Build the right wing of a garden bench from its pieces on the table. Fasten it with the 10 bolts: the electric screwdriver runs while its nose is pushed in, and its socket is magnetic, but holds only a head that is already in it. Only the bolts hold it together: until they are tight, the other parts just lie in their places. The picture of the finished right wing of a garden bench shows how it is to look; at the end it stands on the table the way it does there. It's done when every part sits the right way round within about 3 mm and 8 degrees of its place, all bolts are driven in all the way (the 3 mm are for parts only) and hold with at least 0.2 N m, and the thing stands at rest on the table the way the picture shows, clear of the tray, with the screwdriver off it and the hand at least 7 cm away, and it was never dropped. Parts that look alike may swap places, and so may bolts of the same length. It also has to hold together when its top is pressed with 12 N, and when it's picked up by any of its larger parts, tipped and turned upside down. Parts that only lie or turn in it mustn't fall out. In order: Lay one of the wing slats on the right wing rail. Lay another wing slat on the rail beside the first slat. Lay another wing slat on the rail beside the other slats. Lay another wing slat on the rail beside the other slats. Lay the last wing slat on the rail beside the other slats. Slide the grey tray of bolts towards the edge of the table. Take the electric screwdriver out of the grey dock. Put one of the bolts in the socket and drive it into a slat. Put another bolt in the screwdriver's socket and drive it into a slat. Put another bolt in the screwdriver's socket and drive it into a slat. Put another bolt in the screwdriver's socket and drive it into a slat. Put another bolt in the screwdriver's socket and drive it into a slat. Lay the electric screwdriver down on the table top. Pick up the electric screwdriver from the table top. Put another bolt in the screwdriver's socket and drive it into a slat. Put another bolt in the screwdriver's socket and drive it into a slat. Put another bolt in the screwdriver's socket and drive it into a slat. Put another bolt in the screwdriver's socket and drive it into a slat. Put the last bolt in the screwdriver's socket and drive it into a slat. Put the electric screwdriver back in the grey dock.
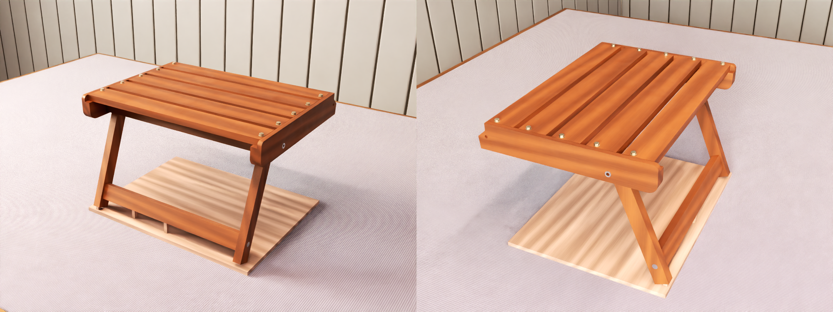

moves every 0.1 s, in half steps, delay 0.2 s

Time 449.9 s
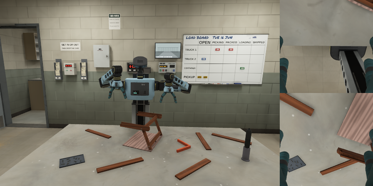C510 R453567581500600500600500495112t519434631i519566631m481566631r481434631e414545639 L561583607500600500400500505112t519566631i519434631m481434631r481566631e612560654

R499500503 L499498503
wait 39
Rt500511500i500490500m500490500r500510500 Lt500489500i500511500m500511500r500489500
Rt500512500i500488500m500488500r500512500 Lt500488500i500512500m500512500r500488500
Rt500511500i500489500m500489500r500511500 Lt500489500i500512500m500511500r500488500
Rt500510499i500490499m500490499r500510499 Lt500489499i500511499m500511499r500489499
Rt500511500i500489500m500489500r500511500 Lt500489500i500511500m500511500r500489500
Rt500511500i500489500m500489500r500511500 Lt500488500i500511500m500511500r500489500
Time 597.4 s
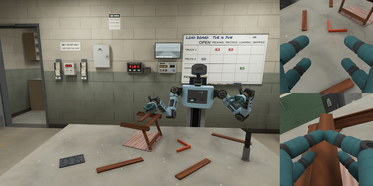C510 R515595571464518408412528540000t519492627i519504626m481523631r481476631e579630664 L688581578416534457454500589046t519531631i519469631m481469631r481531631e749626641

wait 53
R501504502
R503508501501500502500
R502514499502498504500
R502518499503498503500
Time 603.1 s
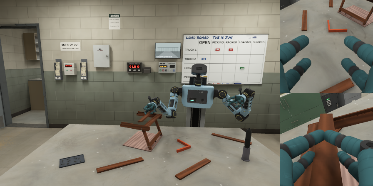C510 R515596571464518408412527540000t519492627i519504626m481523631r481476631e580630665 L688581578416534457454500589046t519531631i519469631m481469631r481531631e749626641

R501518502
R501516502
R498510501
R497506499
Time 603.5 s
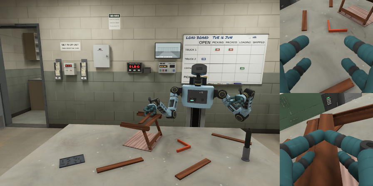C510 R516599571465519408412525539000t519492627i519504626m481523631r481476631e580631666 L688581578416534457454500589046t519531631i519469631m481469631r481531631e749626641

hold
R499500498
hold
R500498500
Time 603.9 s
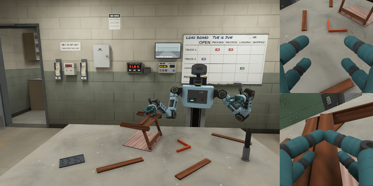C510 R515600570465520408412525539000t519492627i519504626m481523631r481476631e580631666 L688581578416534457454500589046t519531631i519469631m481469631r481531631e749626641

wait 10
R498498501
hold
hold
hold
hold
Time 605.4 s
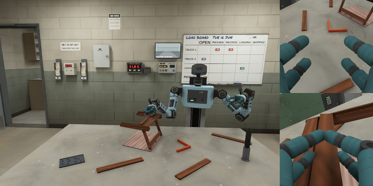C510 R515600569465520408412525539000t519492627i519504626m481523631r481476631e579631666 L688581578416534457454500589046t519531631i519469631m481469631r481531631e749626641

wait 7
R500498500
hold
hold
hold
R499500503
hold
hold
hold
hold
hold
R500498500
hold
hold
hold
hold
hold
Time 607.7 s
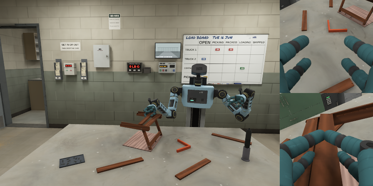C510 R515600569465520408412525539000t519492627i519504626m481523631r481476631e579631665 L688581578416534457454500589046t519531631i519469631m481469631r481531631e749626641

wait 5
R498500501498500501500
R498502501
R498504501
R498506501498500501500
R498506501496500502500
R498508501
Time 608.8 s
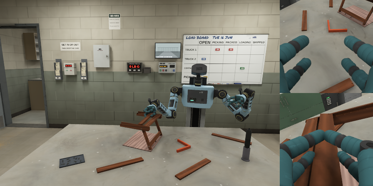C510 R515601569465519408412525539000t519492627i519504626m481523631r481476631e580631666 L688581578416534457454500589046t519531631i519469631m481469631r481531631e749626641

hold
R498504501
R498502501498500501500
hold
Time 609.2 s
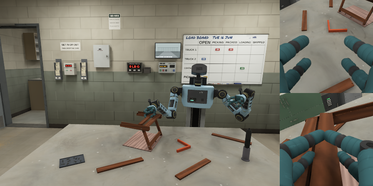C510 R515602569465518408411525539000t519492627i519504626m481523631r481476631e580632667 L688581578416534457454500589046t519531631i519469631m481469631r481531631e749626641

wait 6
R499500503
hold
hold
Rt500499500i500500499m500482494r500519494
Rt500489503i500513504m500494498r500507498
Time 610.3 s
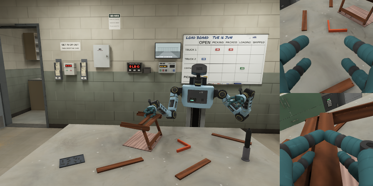C510 R515602570465517408411525539000t519492627i519504626m481523631r481476631e580632667 L688581578416534457454500589046t519531631i519469631m481469631r481531631e749626641

Rt500478504i500526505m500507500r500494500
Rt500477503i500528505m500513500r500487500
Rm500513500r500487500
Rm500508501r500492500
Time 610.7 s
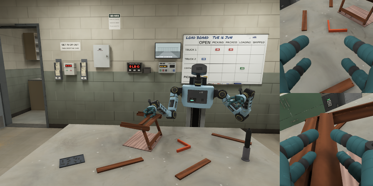C510 R515602570465517408411525539033t519474631i519523630m481526631r481473631e580632667 L688581578416534457454500589046t519531631i519469631m481469631r481531631e749626641

Rt500497500i500505500
hold
hold
hold
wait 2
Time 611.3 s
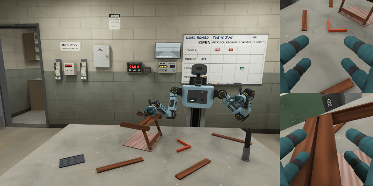C510 R515602570465517408411525539052t519466631i519534631m481534632r481466631e580632667 L688581578416534457454500589046t519531631i519469631m481469631r481531631e749626641

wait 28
R501498502
R504498500
R506498500
R508498499
R510498498
R510498498
R508498499
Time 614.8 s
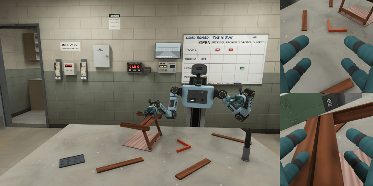C510 R516602569465517408411525539052t519466631i519534631m481534632r481466631e581632667 L688581578416534457454500589046t519531631i519469631m481469631r481531631e749626641

hold
R503498501
R503498501
R503498501
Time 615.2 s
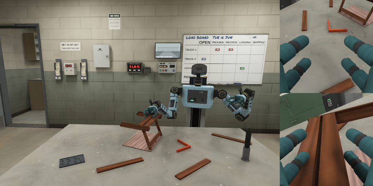C510 R517602569465517408411525539052t519466631i519534631m481534632r481466631e582632666 L688581578416534457454500589046t519531631i519469631m481469631r481531631e749626641

hold
hold
hold
hold
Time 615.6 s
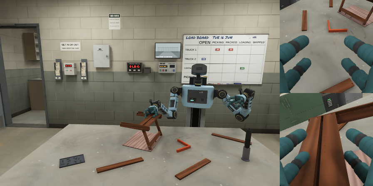C510 R518602568465517408411525539052t519466631i519534631m481535632r481466631e582632666 L688581578416534457454500589046t519531631i519469631m481469631r481531631e749626641

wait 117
R501498502
R501496502
R499490503t500501500i500499500m500499499r500501500
R495480504
R494470507500498500500t500502500i500497500m500497499r500503500
R499458507t500505499i500492499m500492499r500509499
R509452505500496500500t500509499i500486498m500486498r500514498
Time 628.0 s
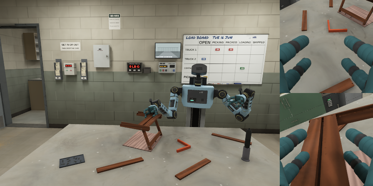C510 R517599569465517408411525538050t519467631i519533631m481533631r481467631e581632665 L688581578416534457454500589046t519531631i519469631m481469631r481531631e749626641

R529456501501492502500t500512498i500483497m500482497r500517497e489490489
R552464496503486503500t500498501i500504501m500503501r500496501
R579478491504480505500
R599488487504478505500
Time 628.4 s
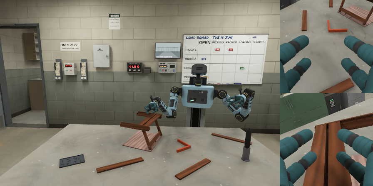C510 R521592569469517407409524535027t519476630i519520629m481520629r481480629e580630664 L688581578416534457454500589046t519531631i519469631m481469631r481531631e749626641

R610494484504476505500
R615496485504474505500i500502500
R615500485506472504500
R615500485506472504500
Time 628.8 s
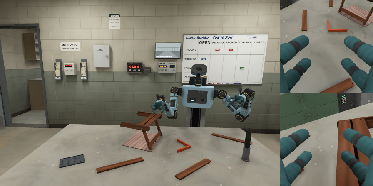C510 R539590566481519404405521523045t519469631i519531631m481530631r481469631e584631664 L688581578416534457454500589046t519531631i519469631m481469631r481531631e749626641

R617500484504472505500
R617500484504472505500
R617498484502474504500
R615498485502474504500
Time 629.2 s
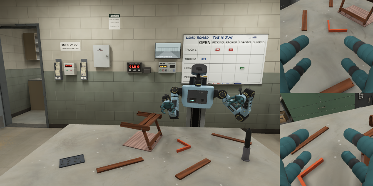C510 R560590563495522403402517509046t519469631i519531631m481531631r481469631e590632664 L688581578416534457454500589046t519531631i519469631m481469631r481531631e749626641

R617498484502472504500
R615498485502472506500e517496495
R616500486502472506500e495498498
R614504492502472506500e490500502
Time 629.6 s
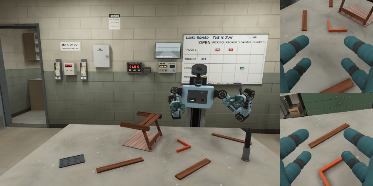C510 R580590560510523403401514493046t519469631i519531631m481531631r481469631e595632663 L688581578416534457454500589046t519531631i519469631m481469631r481531631e749626641

R610514499502472504500
R608524509502472504500
R607534518500472504500
R608540524499472503500
